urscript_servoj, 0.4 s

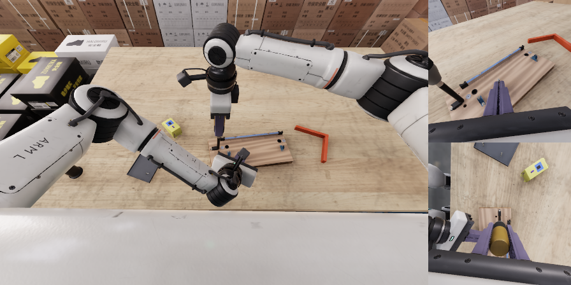R joints 79 13 -85 86 79 -92 -18, 461 -10 163, 0 0 -100, 100 0 0, 34. L joints 72 -1 -128 99 5 -71 -64, 433 -106 39, 71 -35 -61, -44 -90 0, 2. Torso joints 407. Base. Camera 137 1 600, 52 1 -85, 1 -100 0
servoj([1.3838, 0.2221, -1.4844, 1.4951, 1.3863, -1.5998, -0.3083]) # right
rq_move(188) # right
servoj([1.2529, -0.0227, -2.2393, 1.7348, 0.0838, -1.2340, -1.1226]) # left
rq_move(251) # left
set_torso([0.407])
set_base([0.000, 0.000, 0.0000])

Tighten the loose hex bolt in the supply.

servoj([1.3847, 0.2250, -1.4816, 1.4988, 1.3880, -1.6010, -0.3077]) # right
rq_move(207) # right
servoj([1.2515, -0.0221, -2.2389, 1.7325, 0.0907, -1.2290, -1.1229]) # left
rq_move(249) # left
set_base([0.000, 0.000, -0.0005])
